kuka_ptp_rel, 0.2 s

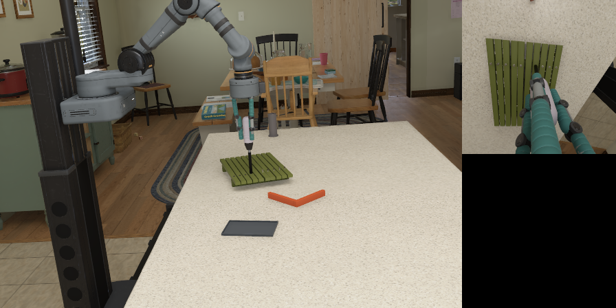R joints -1 10 42 102 -11 42 7, 593 -61 180, 0 0 -100, -45 -89 0, 33. Torso joints 834. Base. Camera 703 -1901 631, -9 96 -27, 99 7 -8

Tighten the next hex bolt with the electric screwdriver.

PTP_REL {A1 0.00, A2 0.00, A3 0.08, A4 -0.05, A5 0.01, A6 -0.03, A7 0.01}
GRIP(0.0)
